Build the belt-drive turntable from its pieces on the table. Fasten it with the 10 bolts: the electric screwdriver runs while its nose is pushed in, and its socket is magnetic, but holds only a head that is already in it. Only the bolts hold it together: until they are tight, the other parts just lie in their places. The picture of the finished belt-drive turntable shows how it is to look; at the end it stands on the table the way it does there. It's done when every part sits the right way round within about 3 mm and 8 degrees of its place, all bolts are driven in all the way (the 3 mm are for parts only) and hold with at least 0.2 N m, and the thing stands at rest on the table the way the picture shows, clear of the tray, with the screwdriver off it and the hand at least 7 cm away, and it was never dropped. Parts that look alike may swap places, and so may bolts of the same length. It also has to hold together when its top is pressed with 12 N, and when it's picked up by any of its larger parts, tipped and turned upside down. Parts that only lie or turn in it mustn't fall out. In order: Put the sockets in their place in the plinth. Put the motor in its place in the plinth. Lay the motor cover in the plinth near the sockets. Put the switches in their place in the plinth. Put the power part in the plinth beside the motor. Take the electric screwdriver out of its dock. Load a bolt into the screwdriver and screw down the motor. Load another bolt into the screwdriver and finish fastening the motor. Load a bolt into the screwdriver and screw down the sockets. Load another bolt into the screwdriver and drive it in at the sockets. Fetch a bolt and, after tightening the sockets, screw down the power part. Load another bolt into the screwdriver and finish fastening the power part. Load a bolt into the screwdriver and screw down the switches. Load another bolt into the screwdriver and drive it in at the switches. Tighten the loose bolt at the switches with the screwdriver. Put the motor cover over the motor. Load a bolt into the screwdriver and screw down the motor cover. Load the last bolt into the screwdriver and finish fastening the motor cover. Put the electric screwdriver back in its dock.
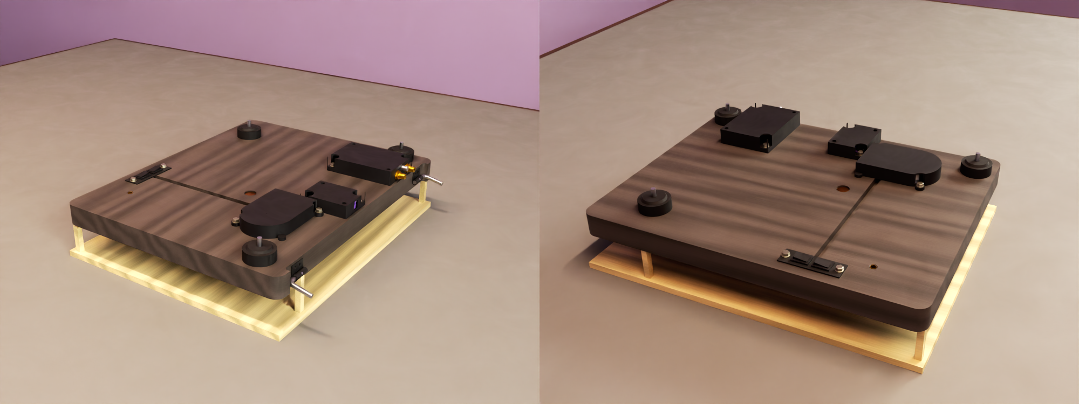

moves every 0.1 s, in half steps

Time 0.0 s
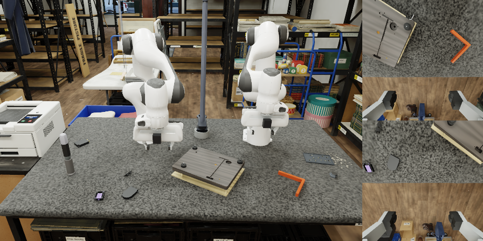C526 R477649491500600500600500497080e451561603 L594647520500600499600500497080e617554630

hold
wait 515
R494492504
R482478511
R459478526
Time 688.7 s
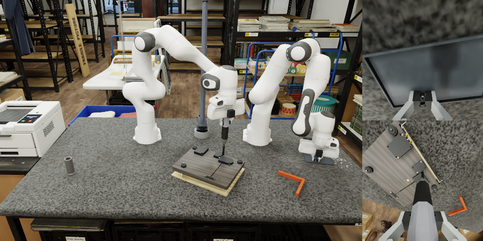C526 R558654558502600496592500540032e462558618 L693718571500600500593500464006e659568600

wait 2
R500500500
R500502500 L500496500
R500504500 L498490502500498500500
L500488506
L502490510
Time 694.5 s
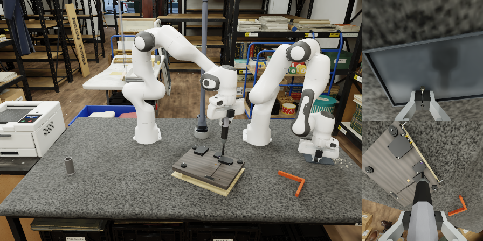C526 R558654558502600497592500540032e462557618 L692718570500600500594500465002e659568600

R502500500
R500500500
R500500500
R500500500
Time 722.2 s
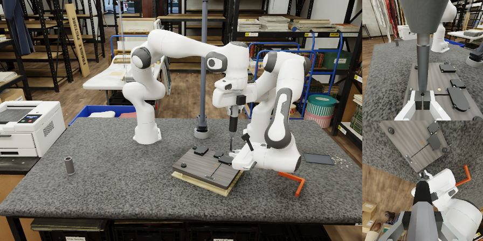C526 R558619515502600496592500540032e463568592 L558669515416516552553500585002e627579571

R500510500
hold
R500506500
R498498498
R498494498
hold
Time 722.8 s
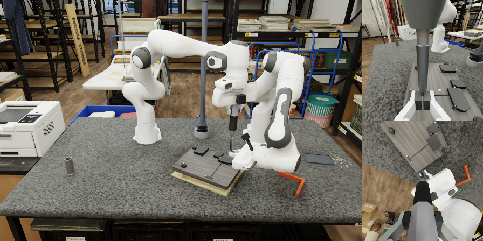C526 R558618514502600496592500540032e463569592 L558668515416516552552500585002e627579571

hold
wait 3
R500502500
R500496500
R500490500
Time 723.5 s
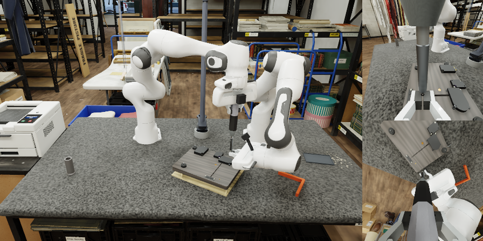C526 R558617514502600496592500540032e463569591 L558668515416515552553500585002e627579571

R498482500
R500472500
R500466500
R500468500 L500502500
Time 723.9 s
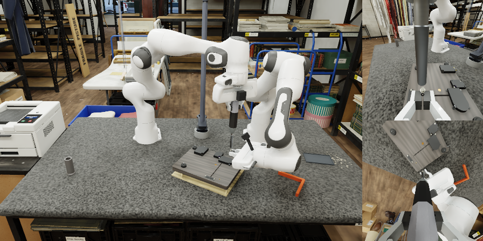C526 R558613514502600496592500540032e464569592 L558668515416515552553500585002e627579571

R500472498 L500502500
R502474498
R502482500
hold
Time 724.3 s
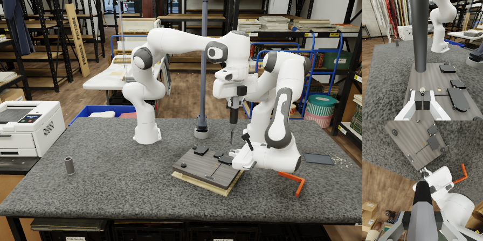C526 R558608514502600496592500540032e465569591 L558668515416515552553500585002e627579571

hold
R500496500
hold
hold
R500498500
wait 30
R500506500
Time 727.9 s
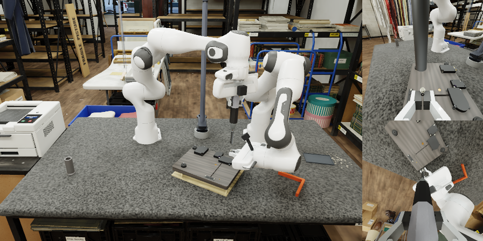C526 R558608514502600496592500540032e465569592 L558668515416515552553500585002e627579571

R500516500
R500522500
R500520500
R500514500
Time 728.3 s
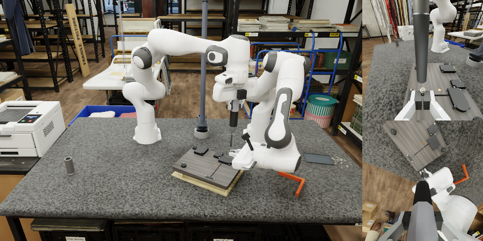C526 R558613514502600496592500540032e464569592 L558668515416515552553500585002e627579571

R500512502
R500508500
R502508500
R500506500
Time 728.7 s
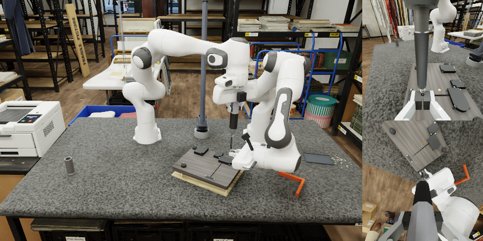C526 R558615514502600496592500540032e464569592 L558668515416515552553500585002e627579571

R500506502
R500502502
R500502502
R498504500
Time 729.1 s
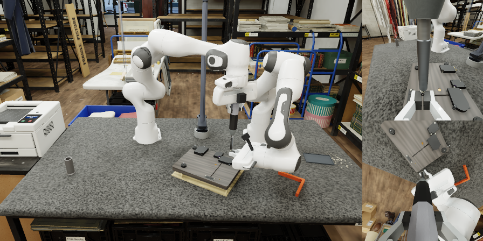C526 R558617514502600496592500540032e464569592 L558668515416515552553500585002e627579571

R498506500
R498508500
R500510500 L500498500
R498512500
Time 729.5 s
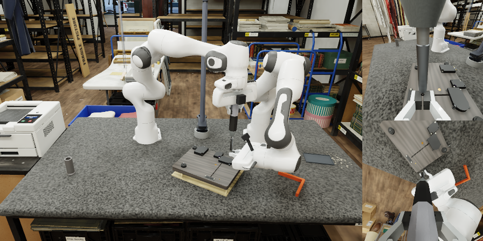C526 R558618514502600496592499540032e463568592 L558668515416516552552500585002e627579571

R498516500
hold
hold
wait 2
R498506500
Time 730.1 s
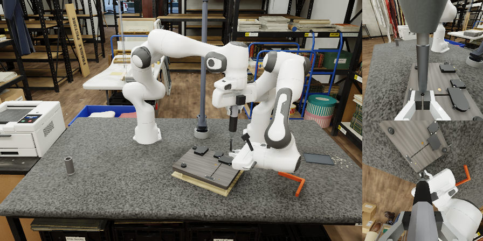C526 R558619514502600496592499540032e463568592 L558669515416516552552500585002e627579571

R498498500
R500496500
hold
hold
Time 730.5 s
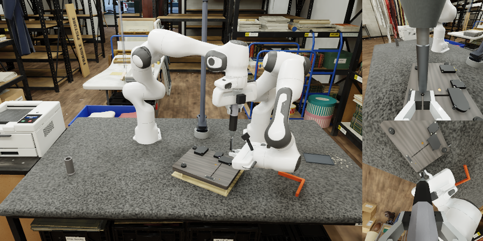C526 R558618514502600496592500540032e463568592 L558668515416516552553500585002e627579571

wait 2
R498504500
hold
R500506500
R500510500
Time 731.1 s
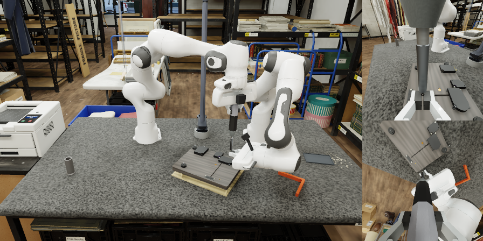C526 R558618514502600496592499540032e463568592 L558668515416516552552500585002e627579571

R500514500
R500516500
R500516500
hold
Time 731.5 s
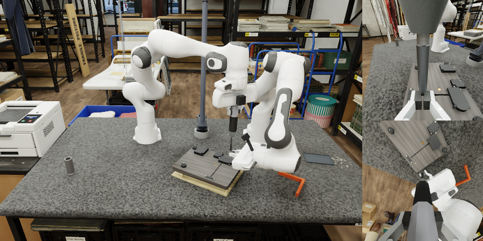C526 R558619514502600496592500540032e463568592 L558669515416516552552500585002e627579571

hold
hold
R500504500
R500496500
R500496500
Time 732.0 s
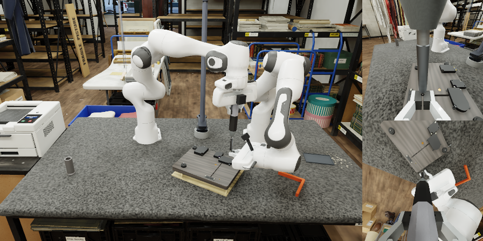C526 R558618514502600496592500540032e463568592 L558668515416516552553500585002e627579571

hold
hold
hold
hold
hold
L500498500500500500504
hold
hold
L500498500
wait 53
R500498500
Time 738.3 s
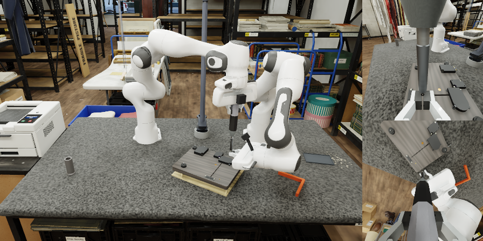C526 R558618514502600496592500540032e463568592 L558668515416516552552500585002e627579571

R500492500
R500484500
R500476500
R500470498
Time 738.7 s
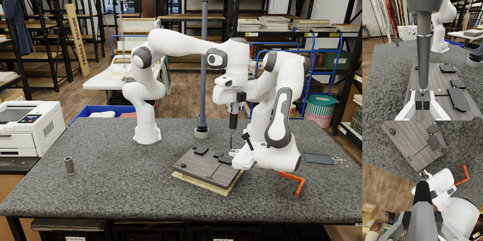C526 R558614514502600496592500540032e464568592 L558668515416516552553500585002e627579571

R500468498
R500470498 L500502500
R502472500
R502480502
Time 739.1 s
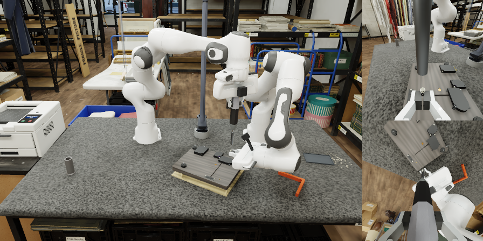C526 R558609514502600496592500540032e465569592 L558668514416515552553500585002e627579571

R500488502
hold
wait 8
L502500502
L518504505
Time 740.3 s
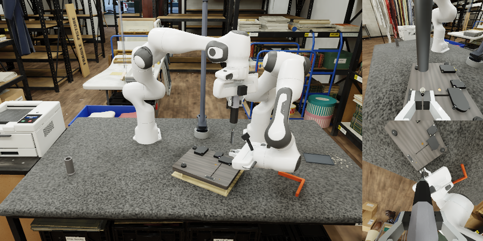C526 R558608514502600496592500540032e465569592 L558668515416516552553500585002e627579571

L541506510
L569512517
L587516524
L597520525
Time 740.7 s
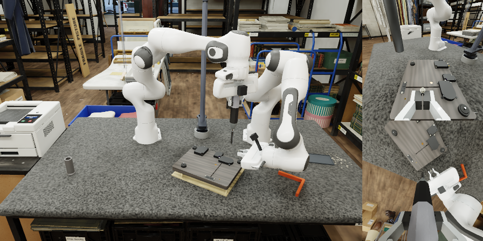C526 R558608514502600496592500540032e465569592 L571671518416516551552500585002e631577573

L599518525
L601516527
L601516527
L599516525
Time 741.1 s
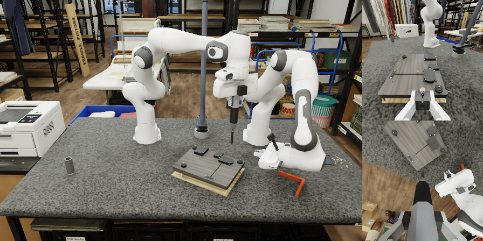C526 R558608514502600496592500540032e465569592 L589674523416516551552500585002e638576575

L597516523
L601518523
L603520523
L599520521498506496500
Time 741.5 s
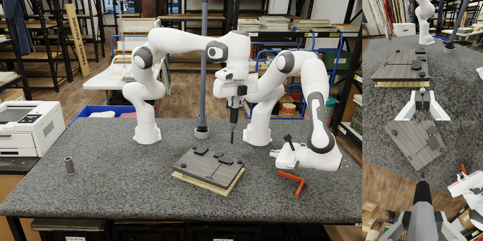C526 R558608514502600496592500540032e465569592 L612678529416516551552500585002e644578575

L593518520494514490500
L579516516489522482500
L567514513485526479500
L559514509481528479500
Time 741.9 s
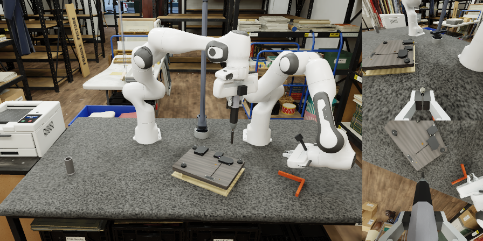C526 R558608514502600496592500540032e465569592 L629681533425528560562500578002e647578576

L560514509481528479500
L560516509481528479500
L558516507479528479500
L556514507477528481500
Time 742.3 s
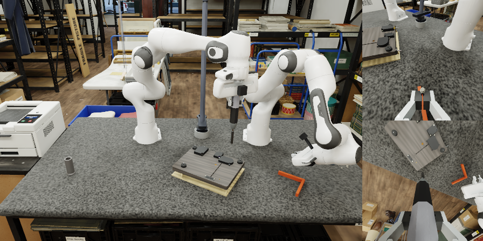C526 R558608514502600496592500540032e465569592 L642684535442546568576500565002e645576578

L557512509475528483500
L555514513475528483500
L555514515475528483500
L553514518473528483500
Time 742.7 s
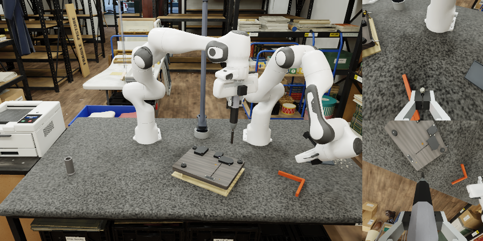C526 R558608514502600496592500540032e465569592 L654687538462563568587501549002e643571582

L551514518473528485500
L549514520473528487500
L551514524473528489500
L551512528472528491500
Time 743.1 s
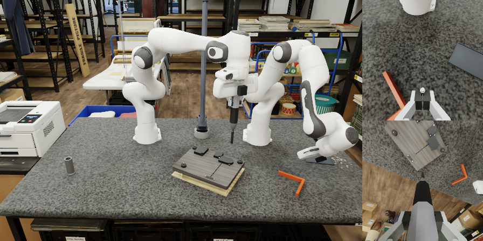C526 R558608514502600496592500540032e465569592 L663690541478575562595501533002e641566590

L549512530472528491500
L547512530470526493500
L543512530470526495500
L540512534470526497500
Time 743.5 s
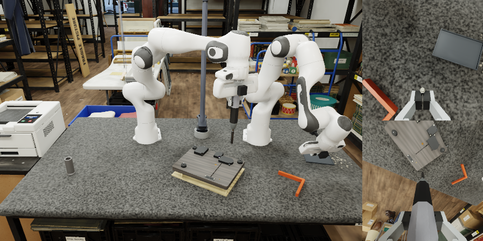C526 R558608514502600496592500540032e465569592 L675693549494588546599501511002e640561599

L538514536472526497500
L536514540472526497500
L532514541470528499500
L532514541470526503500
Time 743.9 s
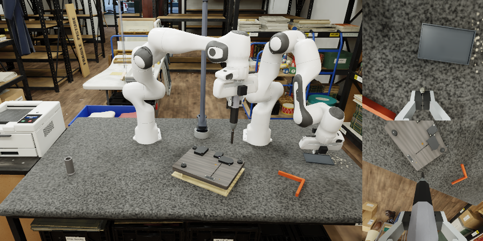C526 R558608514502600496592500540032e465569592 L682696557502596528600500491002e639558608

L534516540472526505500
L534518538472526505500
L532522539472524505500
L530536539478520505500
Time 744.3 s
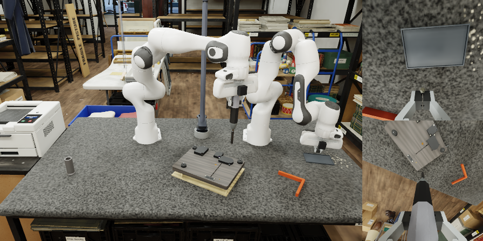C526 R558608514502600496592500540032e465569592 L689699565501600507596501472002e641558612

L526550537484514503500
L515554525492508502500
L505544512498502500500
L498528502
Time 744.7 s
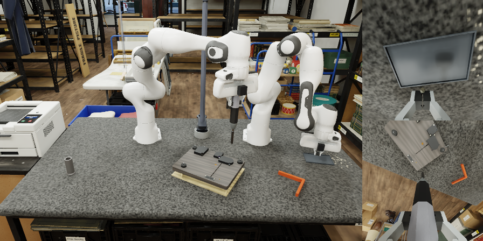C526 R558608514502600496592500540032e465569592 L692709571500600500594500465002e649562605

hold
hold
hold
hold
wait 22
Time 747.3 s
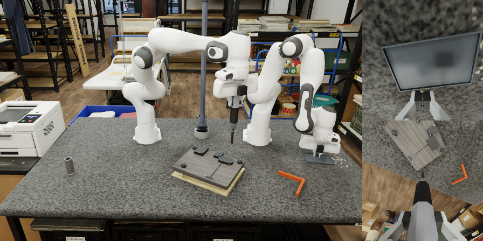C526 R558608514502600496592500540032e465569592 L692710571500600500594500465002e650562604

L500508500
L500518500
L500524500
L502522498
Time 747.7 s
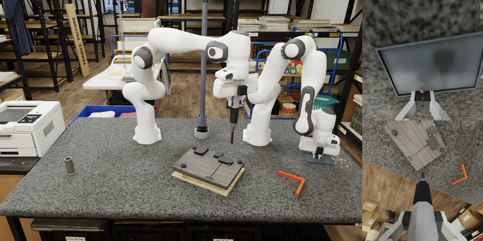C526 R558608514502600496592500540032e465569592 L692714570500600500594500465002e653564601

L502518498
L500516500
L500512500
L500508500
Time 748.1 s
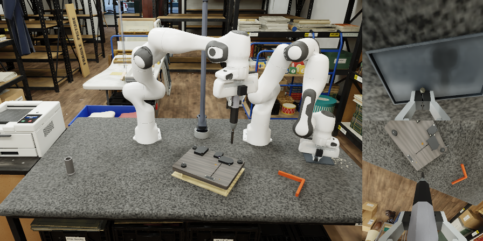C526 R558608514502600496592500540032e465569592 L692717570500600500594500465002e656567599

L502504500
L500502500
hold
L498500500500500500514
L500500502500500500507
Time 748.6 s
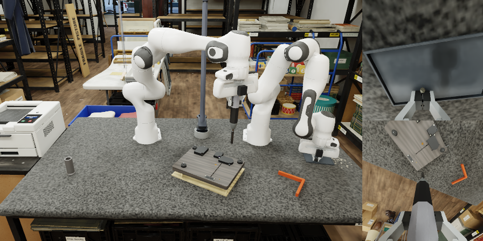C526 R558608514502600496592500540032e465569592 L692718570500600500594500465002e657567598

hold
hold
L500500500500500500495
hold
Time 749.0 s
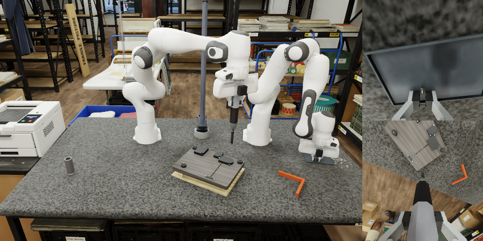C526 R558608514502600496592500540032e465569592 L692718571500600500594500465010e657567598

hold
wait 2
L500490500
L502478498500500500503
L504468498500500500503
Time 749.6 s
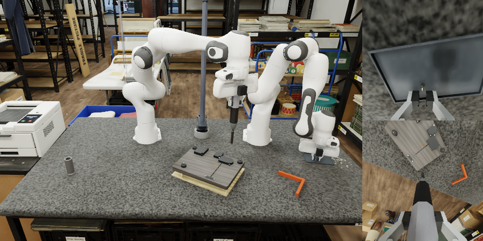C526 R558608514502600496592500540032e465569592 L692716571500600500594500465010e655566600

L502466500500500500503
L500476500500500500496
L500490500
hold
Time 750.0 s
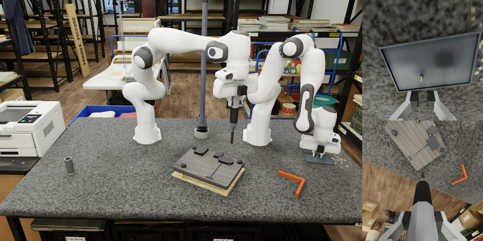C526 R558608514502600496592500540032e465569592 L693711570500600500594500465013e651563603

L500498500500500500505
hold
L500500500
hold
